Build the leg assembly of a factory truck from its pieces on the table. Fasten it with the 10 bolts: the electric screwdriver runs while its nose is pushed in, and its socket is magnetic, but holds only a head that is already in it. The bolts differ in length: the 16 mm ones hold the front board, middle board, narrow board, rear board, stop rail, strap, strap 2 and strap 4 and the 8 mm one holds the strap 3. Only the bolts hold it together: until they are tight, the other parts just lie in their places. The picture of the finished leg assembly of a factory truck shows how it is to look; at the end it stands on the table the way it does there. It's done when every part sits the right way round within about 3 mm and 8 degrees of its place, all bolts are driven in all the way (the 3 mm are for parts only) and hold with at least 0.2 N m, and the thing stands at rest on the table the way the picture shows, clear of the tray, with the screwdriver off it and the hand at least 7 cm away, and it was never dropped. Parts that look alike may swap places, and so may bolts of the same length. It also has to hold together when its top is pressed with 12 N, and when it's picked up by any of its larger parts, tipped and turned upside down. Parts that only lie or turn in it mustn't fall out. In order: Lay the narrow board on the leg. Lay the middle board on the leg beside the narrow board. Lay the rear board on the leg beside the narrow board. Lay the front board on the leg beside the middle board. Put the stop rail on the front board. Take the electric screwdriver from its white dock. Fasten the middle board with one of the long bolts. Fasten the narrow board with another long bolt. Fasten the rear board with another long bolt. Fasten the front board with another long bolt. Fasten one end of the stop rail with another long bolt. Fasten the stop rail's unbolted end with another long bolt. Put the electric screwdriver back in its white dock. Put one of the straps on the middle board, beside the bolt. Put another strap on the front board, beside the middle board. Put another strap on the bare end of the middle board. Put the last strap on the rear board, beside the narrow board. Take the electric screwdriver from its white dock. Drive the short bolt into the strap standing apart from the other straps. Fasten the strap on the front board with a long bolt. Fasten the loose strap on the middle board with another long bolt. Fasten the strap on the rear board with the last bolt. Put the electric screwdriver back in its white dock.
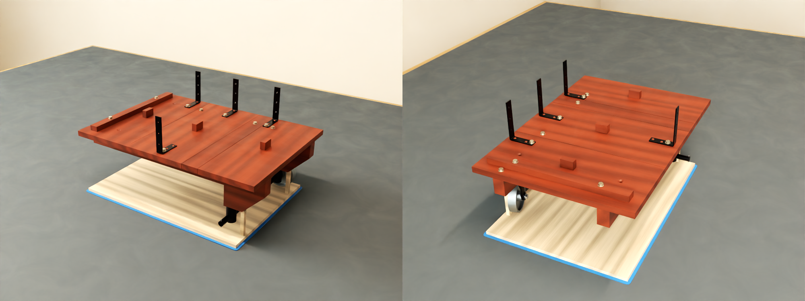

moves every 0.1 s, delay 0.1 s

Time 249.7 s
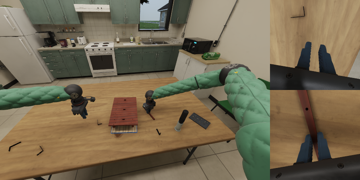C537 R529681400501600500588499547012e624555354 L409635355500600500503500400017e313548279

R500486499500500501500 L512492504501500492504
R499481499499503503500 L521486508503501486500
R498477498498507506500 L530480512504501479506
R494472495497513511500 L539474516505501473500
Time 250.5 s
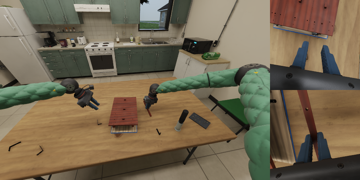C537 R522659397471596495595529514012e638552344 L435618366560580509504509400033e311556276

R480460489487522520500 L547468519507500466506e507534511
R480461488485521520500 L547469518507500466500
R480461489484520520500 L546469517507500466508e514547517
R480461488483519519500 L547472516506500467500e518549521
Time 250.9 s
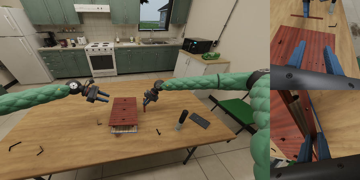C537 R514643393444582490582553478012e647556337 L454606373589543514508514401047e314571280

R479459488482518519500 L546475515506499468504e522554523
R480459488480516519500e508514492 L541482512506499472500e526561520
R480459488478516519500 L537488508505499477500
R480456488477514519500 L528492505503499486500
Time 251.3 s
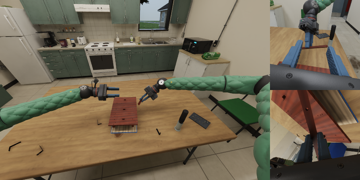C537 R505627389422561487557561444012e652559331 L471599379599505516515517403051e322592287

R480458487477513519500 L521497501
R480458488476511518500 L511497499
R481458488475509518500
R481458489475507518500
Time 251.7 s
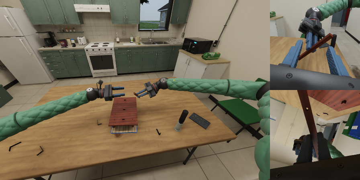C537 R497609384407533485531547418012e654567328 L477598379599500517516517403051e326597289

R482460489475506517500
R484465490477504516500
R487471491481502513500
R490479493487501510500
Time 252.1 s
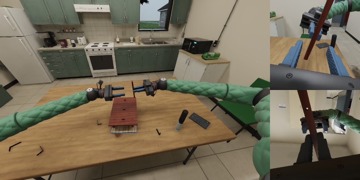C537 R491595381402508484517524404012e654575327 L477598379599500517516517403051e326597289

R493485495491501507500
R496492497
hold
hold
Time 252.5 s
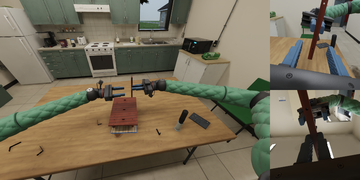C537 R489591380401500485515517403012e653578327 L477598379599500517516517403051e326597289

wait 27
L501499499500500500492
L506499500
L512499501500501500483
L517498502501501500500
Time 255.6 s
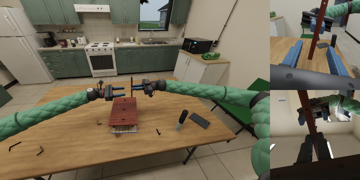C537 R489591380401500485515517403012e654578327 L479598380599500517516517403035e328598292

L519499503501501500496
L519499502
L516498502
L512498501
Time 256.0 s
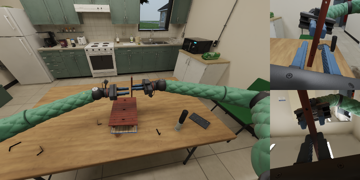C537 R489591380401500485515517403012e653578327 L486598381599500515515518403030e332599297

L509498500
hold
L501498499500500499503
hold
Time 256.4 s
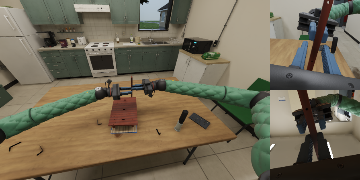C537 R489591380401500485515517403012e653578327 L490598382599500515515517403030e334599299

L499499498500500500470
hold
hold
hold
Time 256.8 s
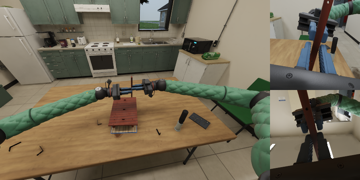C537 R489591380401500485515517403012e653578327 L490598381599500515515517403012e334599299

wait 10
R499498498500500500514
R499498498500500500513
hold
hold
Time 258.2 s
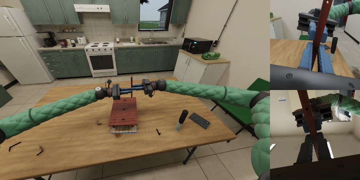C537 R489591380401500485515517403025e653578327 L490598381599500515515517403012e334599299

R500499499
R503499500
R509499500
R514498501
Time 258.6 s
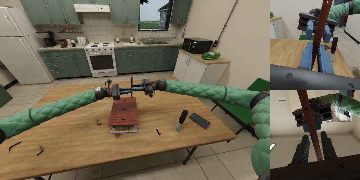C537 R491591380401500485515517403025e654578326 L490598381599500515515517403012e334599299

R518498502500500499500
R519500502500499495500 L499501497500500502500
R518502502501500488500 L497505495499500506500
R519504502501500480500 L494511491498500512500
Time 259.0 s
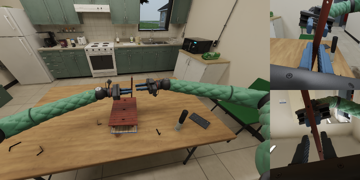C537 R498592382401508485516516403025e658572322 L489599381599503515514517403012e332596299

R522504502501500475500e505465499 L491517487497500518500e489445509
R523505502502501474500e504477498 L489521484496500521500e491439510
R522506502502501476500e501484500 L489522484496500523500e496438512
R521505503501501477500 L488522485496500523500e501440513
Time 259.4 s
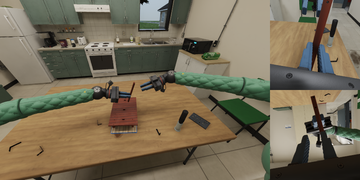C537 R508595383410541486520511403025e662560319 L486608375594530515510516402012e328572303

R522504504501501477500 L488523484495500525500e506440514
R524505503502502475500e495474506 L486526481494500527500e510446515
R527505503503502473500 L483527479495500529500e513456516
R529508503503502470500e490479510 L482532478494499531500e519463519
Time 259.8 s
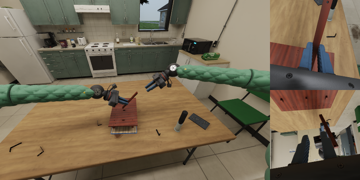C537 R518599385429570489520506402025e662549319 L480620368576563512505512401012e330550307

R530504505503502469500 L482529479494499533500
R532511504503503468500 L480535478494499535500
R531509505503503469500 L481531479494499534500
R528514502503503469500e478477521 L481532479494499534500e549467537
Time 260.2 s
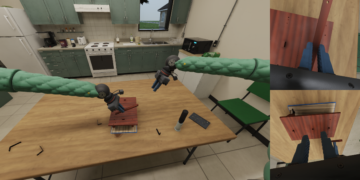C537 R532602387465594495518501402025e658539323 L472633360539592506503506400012e343531317

R522517501503502472500 L483530482495499531500
R515519500503502476500 L486529486496500527500
R508520499503501483500 L492526490496500519500e543497530
R502518498501500491500 L496521494498500511500
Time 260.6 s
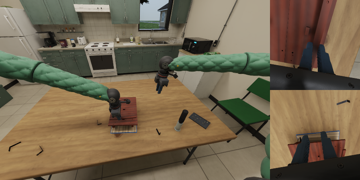C537 R539610388497600499515500401025e651533329 L466645355503600501502501400012e361523329

R500513497500500497500 L499515497
R499507497
hold
hold
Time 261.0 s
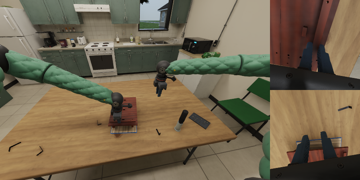C537 R539614388500600499514499401025e650534330 L466649354499600501502501400012e364524332

hold
hold
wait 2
L500499498
hold
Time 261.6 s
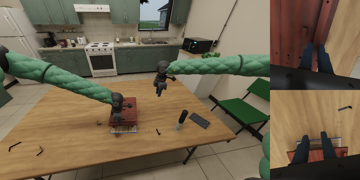C537 R539614388500600499515499401025e650534331 L466649354499600501502501400012e364524332

R499498498
L499499499
hold
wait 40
L499501498
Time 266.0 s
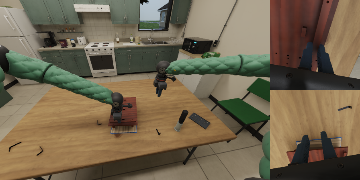C537 R539614388500600499515499401025e650534331 L466649354500600501502501400012e364525332

L499504498
L499504498
L499503499
hold
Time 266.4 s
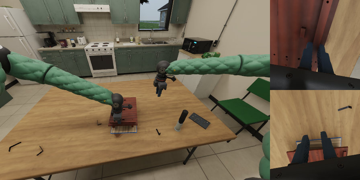C537 R539614388500600499515499401025e650534331 L466651354500600501502501400012e364526332

L499501499
L500501499
L500501499
L499502499
